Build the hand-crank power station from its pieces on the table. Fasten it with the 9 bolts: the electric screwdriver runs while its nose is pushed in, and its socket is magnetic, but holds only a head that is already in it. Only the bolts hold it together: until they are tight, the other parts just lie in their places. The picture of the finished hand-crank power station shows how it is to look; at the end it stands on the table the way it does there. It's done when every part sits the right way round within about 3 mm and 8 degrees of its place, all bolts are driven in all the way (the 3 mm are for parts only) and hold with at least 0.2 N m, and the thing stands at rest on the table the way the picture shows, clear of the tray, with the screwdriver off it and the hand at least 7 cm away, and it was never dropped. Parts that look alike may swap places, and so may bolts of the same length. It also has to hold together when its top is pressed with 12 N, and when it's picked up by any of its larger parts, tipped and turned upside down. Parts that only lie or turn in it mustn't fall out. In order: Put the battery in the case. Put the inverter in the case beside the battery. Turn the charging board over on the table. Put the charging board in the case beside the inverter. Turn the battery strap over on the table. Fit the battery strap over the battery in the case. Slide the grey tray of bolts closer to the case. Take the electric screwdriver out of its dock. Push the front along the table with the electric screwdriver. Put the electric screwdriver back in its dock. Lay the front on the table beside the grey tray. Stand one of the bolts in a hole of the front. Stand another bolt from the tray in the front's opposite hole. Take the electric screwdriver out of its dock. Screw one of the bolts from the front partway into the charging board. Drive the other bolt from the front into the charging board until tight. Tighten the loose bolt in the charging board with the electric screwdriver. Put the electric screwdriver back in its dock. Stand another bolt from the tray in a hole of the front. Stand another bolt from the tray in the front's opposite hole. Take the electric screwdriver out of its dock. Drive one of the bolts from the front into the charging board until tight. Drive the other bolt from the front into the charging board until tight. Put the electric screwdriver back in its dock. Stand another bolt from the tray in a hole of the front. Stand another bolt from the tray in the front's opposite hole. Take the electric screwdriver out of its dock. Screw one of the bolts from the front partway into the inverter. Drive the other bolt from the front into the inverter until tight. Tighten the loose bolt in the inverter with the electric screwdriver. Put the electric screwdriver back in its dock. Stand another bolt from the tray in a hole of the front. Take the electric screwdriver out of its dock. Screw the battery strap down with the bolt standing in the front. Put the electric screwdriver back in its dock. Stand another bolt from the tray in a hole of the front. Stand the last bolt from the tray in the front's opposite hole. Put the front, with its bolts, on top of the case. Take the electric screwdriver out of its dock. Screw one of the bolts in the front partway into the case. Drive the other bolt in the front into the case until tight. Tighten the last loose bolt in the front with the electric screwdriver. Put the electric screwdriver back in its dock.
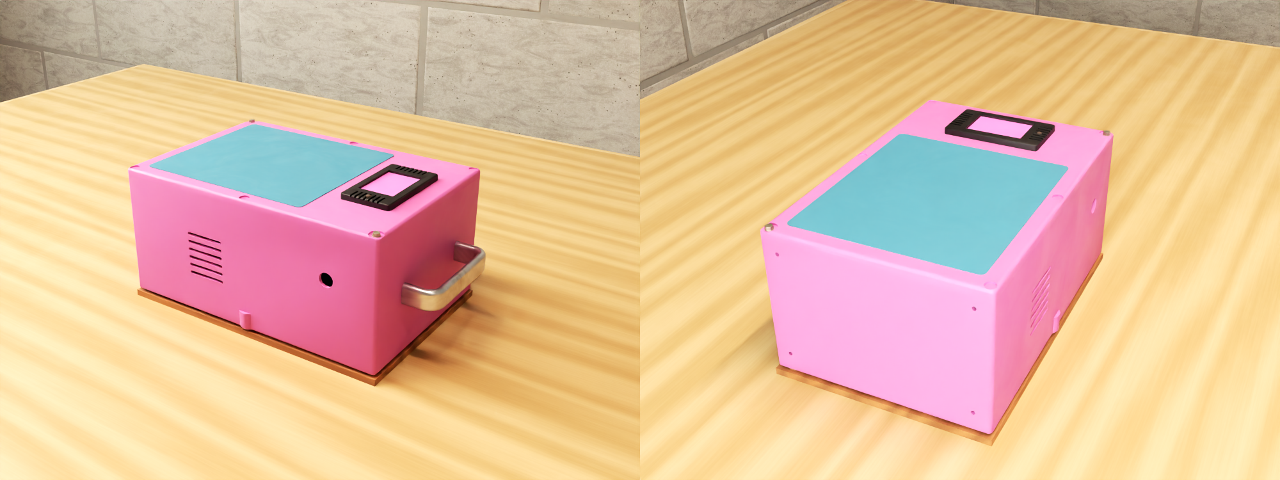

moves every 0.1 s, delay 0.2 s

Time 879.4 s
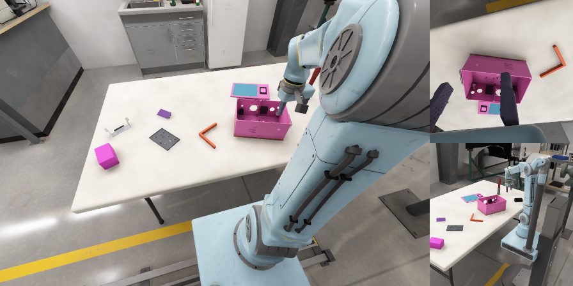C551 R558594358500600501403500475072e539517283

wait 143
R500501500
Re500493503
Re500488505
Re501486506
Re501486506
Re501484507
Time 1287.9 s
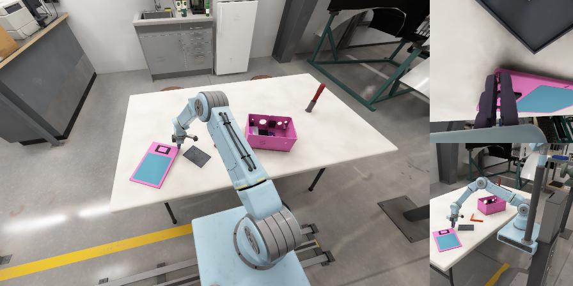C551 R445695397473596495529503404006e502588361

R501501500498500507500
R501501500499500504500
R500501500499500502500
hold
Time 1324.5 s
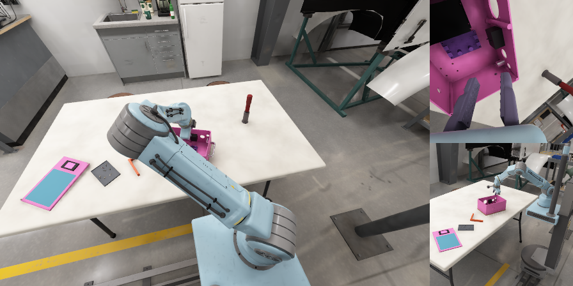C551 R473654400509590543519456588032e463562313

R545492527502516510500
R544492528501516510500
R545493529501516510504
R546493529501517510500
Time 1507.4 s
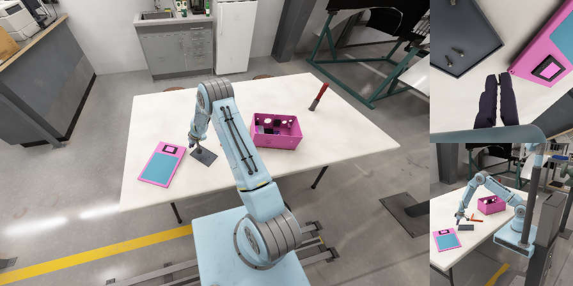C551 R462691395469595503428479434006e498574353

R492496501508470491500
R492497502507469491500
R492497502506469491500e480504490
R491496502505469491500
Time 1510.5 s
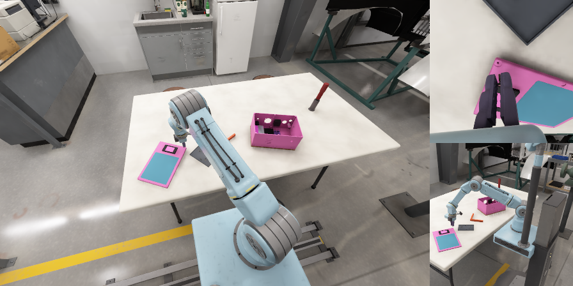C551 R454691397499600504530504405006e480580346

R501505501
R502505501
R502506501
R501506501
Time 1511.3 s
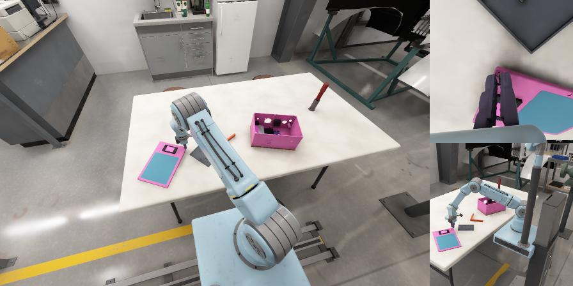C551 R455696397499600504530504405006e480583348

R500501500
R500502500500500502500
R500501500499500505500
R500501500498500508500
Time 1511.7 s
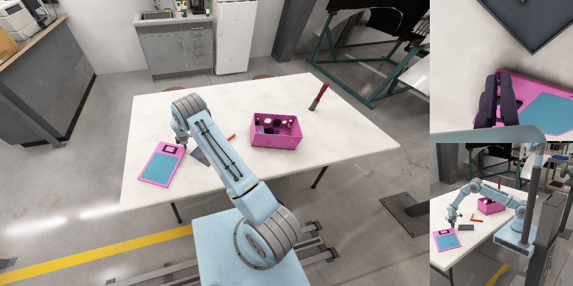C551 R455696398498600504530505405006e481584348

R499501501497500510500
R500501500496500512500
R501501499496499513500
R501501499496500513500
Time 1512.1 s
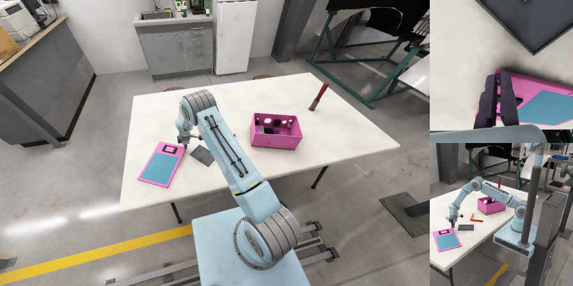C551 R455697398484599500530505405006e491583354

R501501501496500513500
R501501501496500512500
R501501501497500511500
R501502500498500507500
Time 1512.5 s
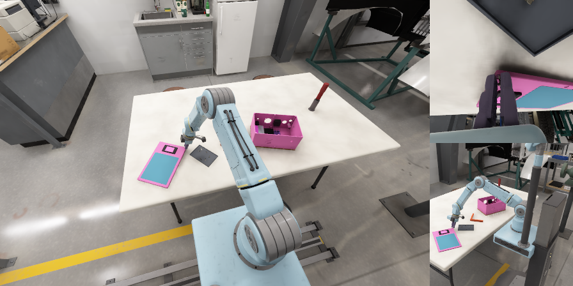C551 R455697398466594495529505405006e506585362

R500501500499500504500
R500501500
hold
hold
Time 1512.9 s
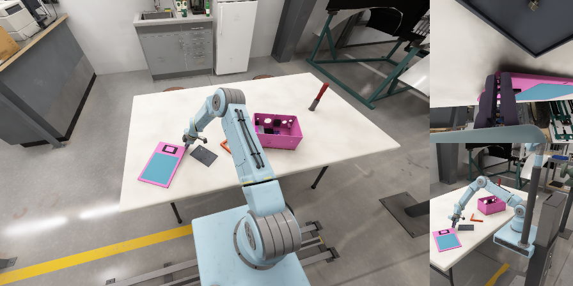C551 R455697398459591493529506404006e512588364

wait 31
R500500500500500500514
R500500500500500500505
hold
hold
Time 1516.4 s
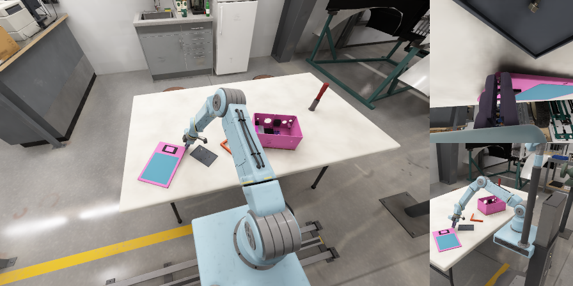C551 R455698398459591493529506404014e512588364

hold
hold
hold
hold
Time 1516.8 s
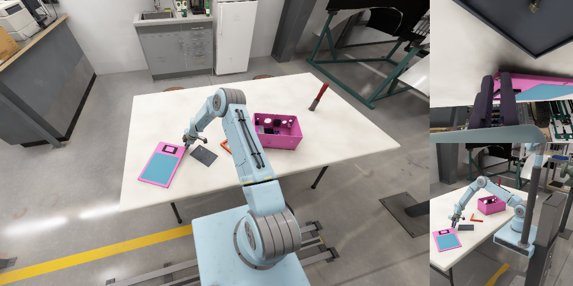C551 R455698398459591493529506404011e512588364

R500499500
R501498499
R501496499
R501495499
R501493500
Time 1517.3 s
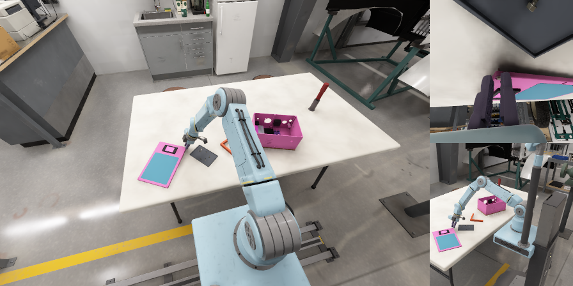C551 R455697398459591493529506404011e512587364

R502491501
R502487501
R502484500e499486495
R501485500
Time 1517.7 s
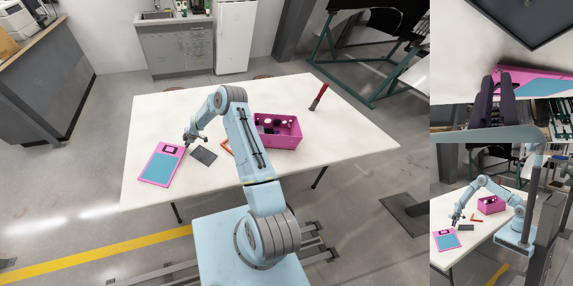C551 R456692398459591493529506404011e513584363

R500492500
hold
R500500500
hold
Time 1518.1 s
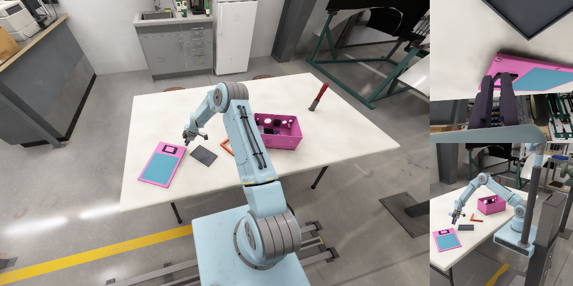C551 R457689398459591493529506404011e513581362

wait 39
R504500498503498499500
R510501495509495496500
R515502492516490493500
R518503489521487489500
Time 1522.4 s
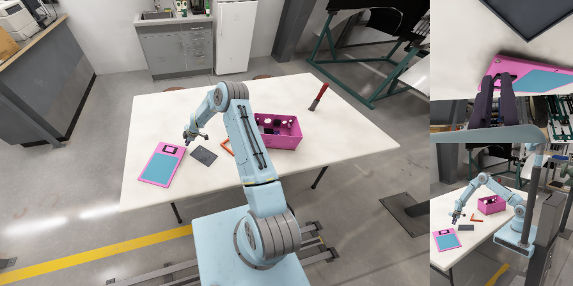C551 R459689397462592497532511406011e513578361

R522504488524485486500
R524503486524483485500
R525502486523483483500
R525501486523484482500
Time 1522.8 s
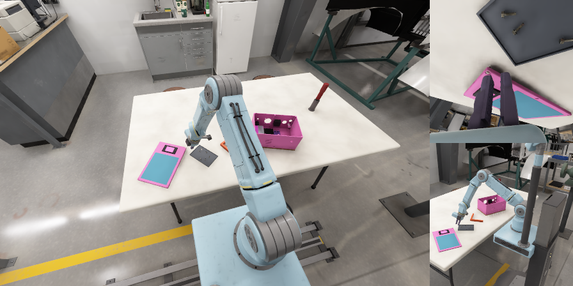C551 R467691392477595522556531423011e502569353

R524501485522484480500e438501460
R524501486521485479500
R524502486521486478500
R524501486520486476500
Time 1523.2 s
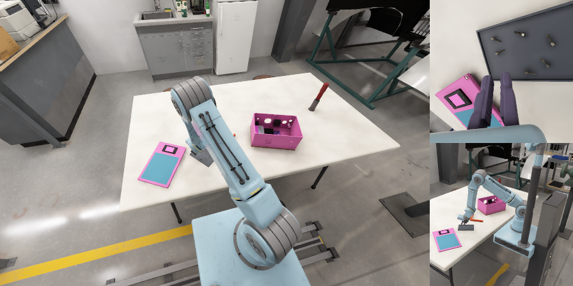C551 R479691385497586551583531453011e478568337

R524501487519487475500e440541451
R524501487518488475500
R520504491514491479500
R514508498509495486500
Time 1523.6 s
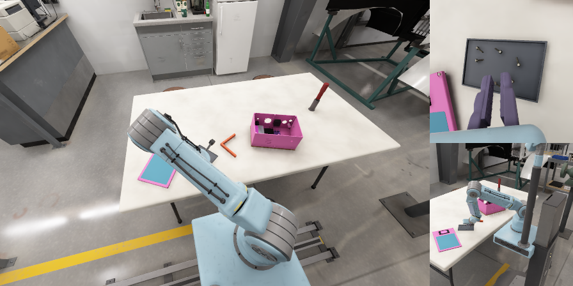C551 R488691379511570571596512474011e453584317

R509510502505498492500
R504506502503499496500
hold
R500500500500500500500
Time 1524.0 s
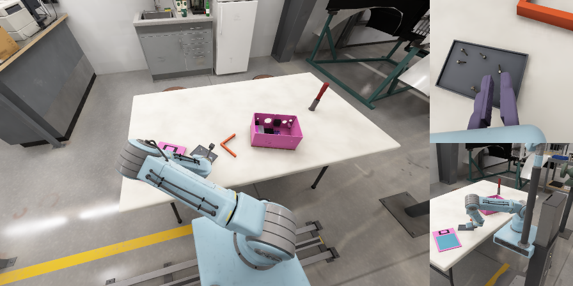C551 R492694379516561577598500480011e445597310

hold
hold
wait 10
R500502502
R501503504
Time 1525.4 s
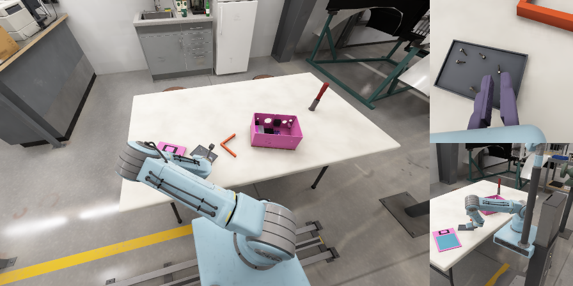C551 R492694379516561577598500480011e445597310

R501504505
R501503505500499500500
R500504505
R500504505
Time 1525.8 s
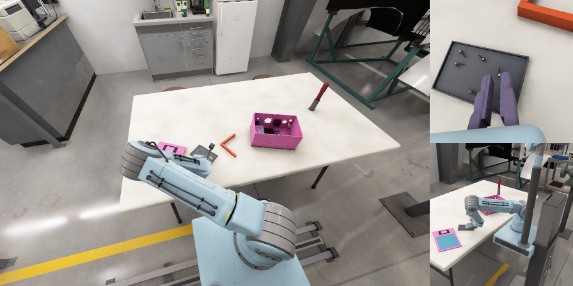C551 R492695381516561577598500480011e446598312

R500504504
R501503504500499500500
R501504504
R500505504
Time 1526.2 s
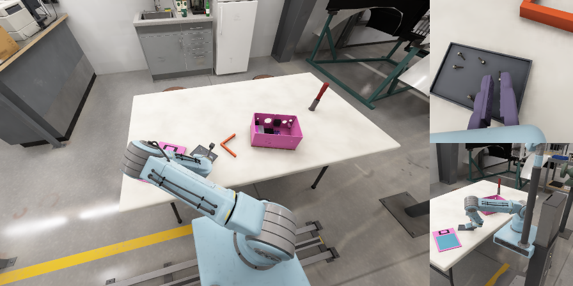C551 R492697383515561577598500481011e446600314

R500505503
R500505501
R500504500
hold
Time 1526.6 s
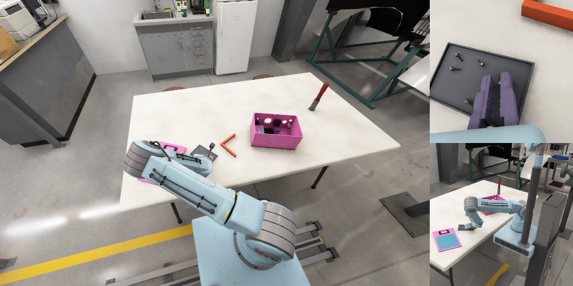C551 R493699384515561577598500481011e446602315

R500501500
hold
R500502500
hold
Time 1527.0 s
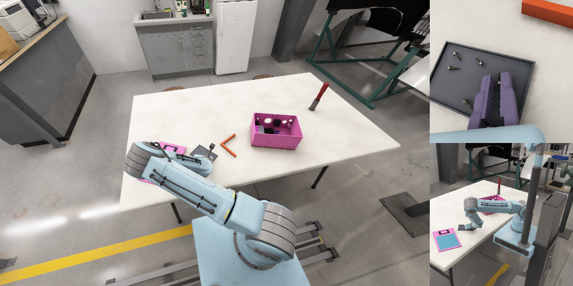C551 R493700384515561577598500481011e446603315

R500500500
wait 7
R500500500500500500489
hold
hold
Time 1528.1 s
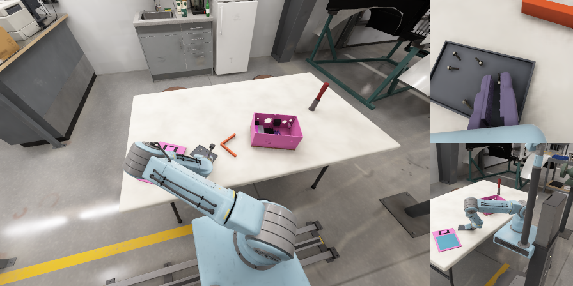C551 R493700384515561577598500481011e446603315

hold
hold
hold
hold
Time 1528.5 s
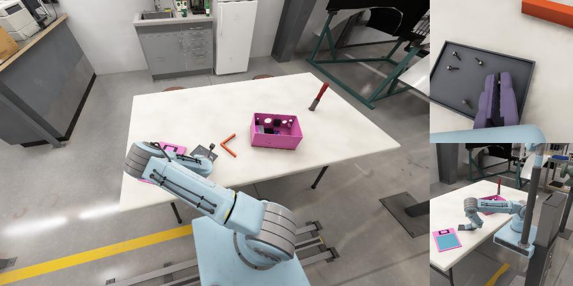C551 R493700384515561577598500481006e446603315

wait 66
R500498500
R500491500
R501483499
R501475499
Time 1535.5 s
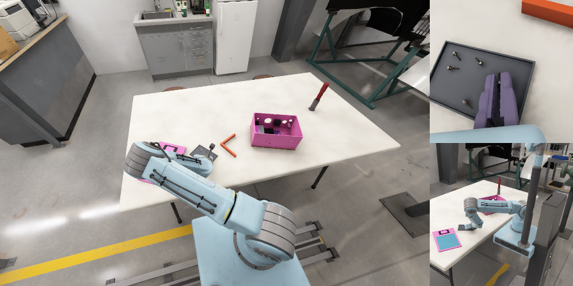C551 R493699384515561577598500481006e446601315

R501467500
R500458500
R499451500500500501500e514448489
R494449501500500503500
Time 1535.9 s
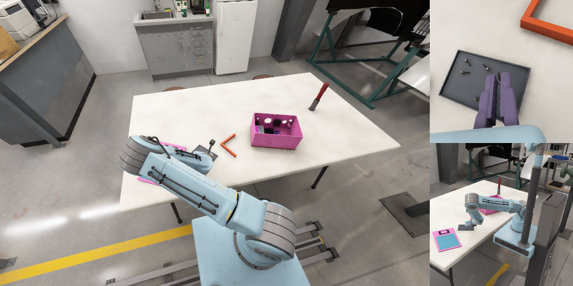C551 R493687384515561578598500481006e449587312

R486458502499501506500
R470483502497502512500
R457506502496503518500
R454518501495503520500e511494515
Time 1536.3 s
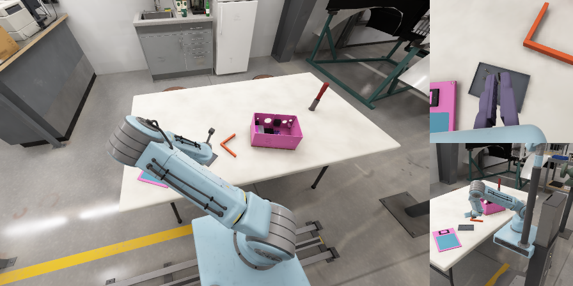C551 R486668384509564576597510480006e456568308

R453520499494503520500
R454519497493504520500
R453517495493505521500
R454514492492505520500
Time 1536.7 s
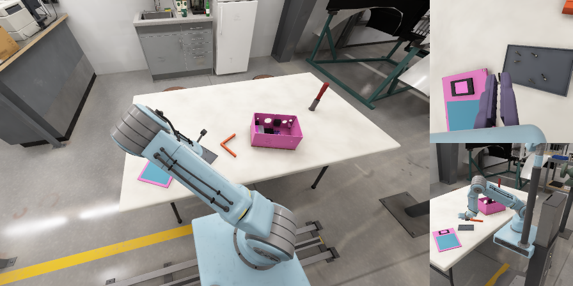C551 R466676384493571570589536473006e460567313

R453512490491505520500e511500517
R452511491491506520500
R452510492490506519500
R452508490489506519500
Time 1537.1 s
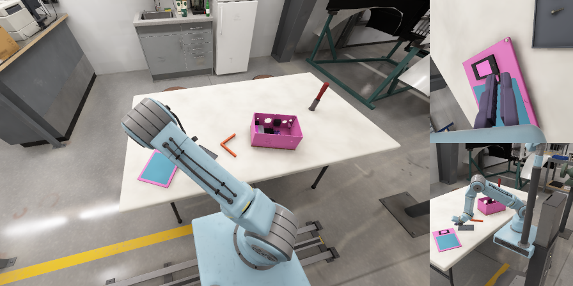C551 R448681381479574564575554462006e463567319

R452505488489506519500
R452502487489507519500e509506518
R453500487488507519500
R455497486487507518500
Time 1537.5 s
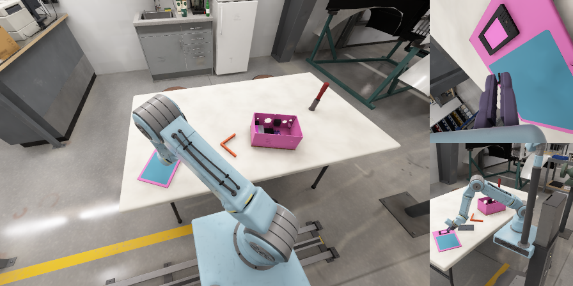C551 R424684376461575554550566444006e466570326

R455495484486507518500
R454491483485508518500
R455489484485508518500
R455487485485507517500
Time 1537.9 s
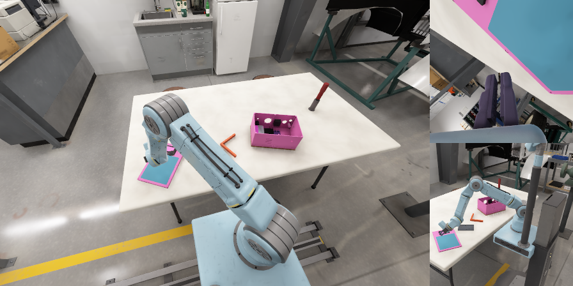C551 R407682370448573545528564428006e469573332

R455484485484507517500
R456481486483508517500
R464485487483509513500
R484498489482512503500
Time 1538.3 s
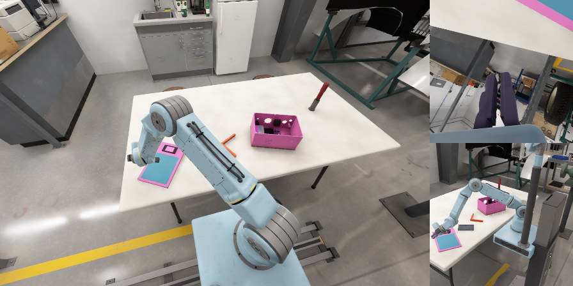C551 R387676364435567535504549413006e470578336

R504512490482513494500
R517517492485512489500
R524519494487511486500
R526518492488510484500
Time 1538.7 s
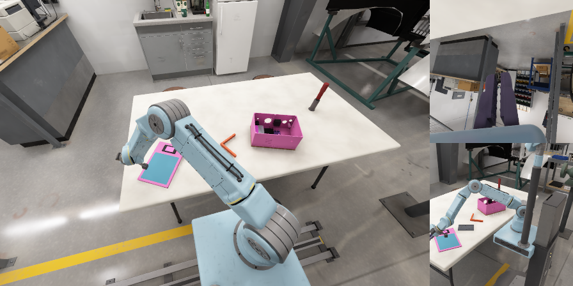C551 R383677359439574528486525404006e465577330

R527517489488510484500
R528515488488511484500
R527511487487514484500
R524508485486517485500
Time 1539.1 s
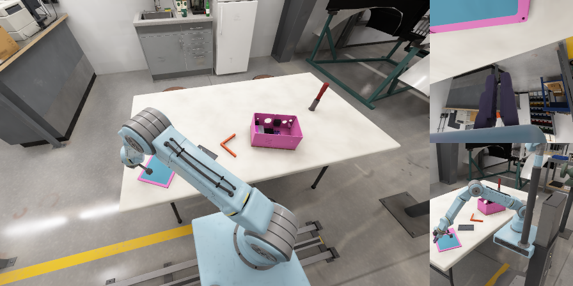C551 R394684355461590520475511404006e454575312

R513502486487522490500
R500495490489526495500
R493492493491528497500
R492491495492528497500
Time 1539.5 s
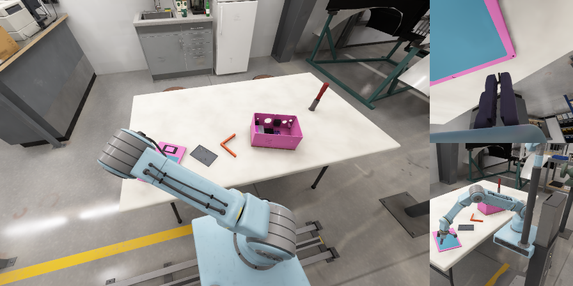C551 R401686349480598509449498414006e447579299

R493491496493528498500
R494490496495529498500
R494489497496529497500
R494488498496529497500
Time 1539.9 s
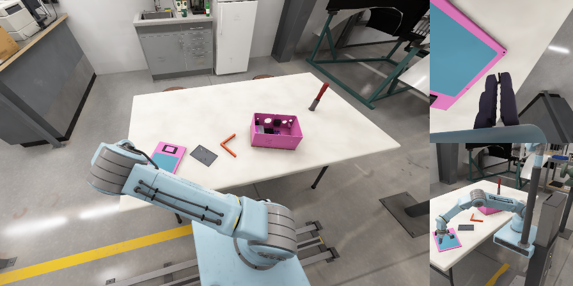C551 R398683347487599505418492443006e444582292

R496489500496529497500
R497488501497529498500
R496488501498529498500
R497488502499529497500e495510490
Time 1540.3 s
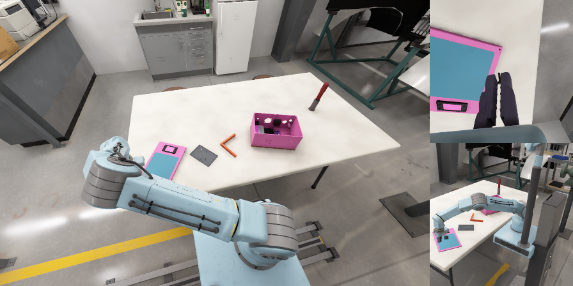C551 R396677346493600504401493484006e442585288

R497487503500529497500
R497486502500529498500
R498488504500530498500
R498494505501530498500
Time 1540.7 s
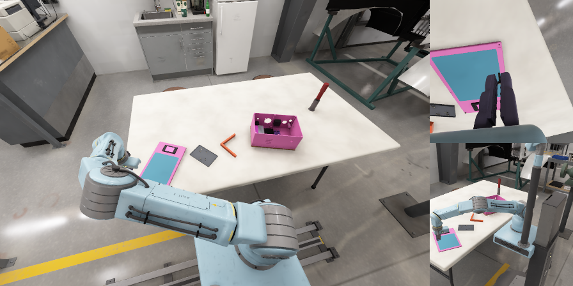C551 R394672347498600505404497528006e440589284

R498517503501521499500
R498541501501510500500e493533501
R500549501500504500500
R501543500500501500500
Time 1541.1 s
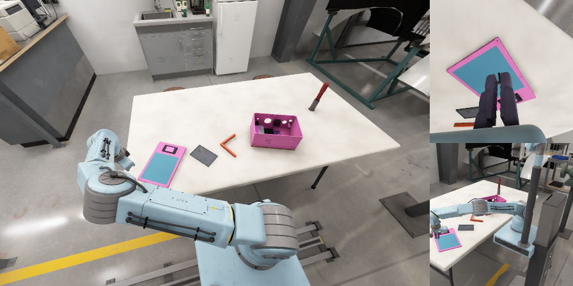C551 R393675348502600505420498560006e437598284

R501530500
R500522500
R500511501
R500504500
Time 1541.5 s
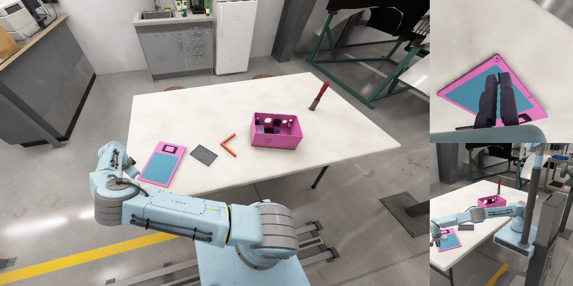C551 R394690349502600505421498562006e436607286

hold
hold
hold
hold
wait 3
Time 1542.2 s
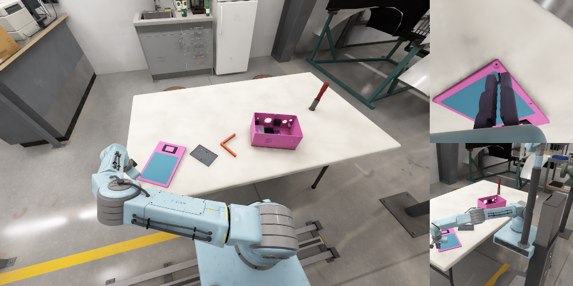C551 R393692349502600506421498562006e436607286

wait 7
R500501500
R501504499
R501506499
R500506498
R500505498
R501505498
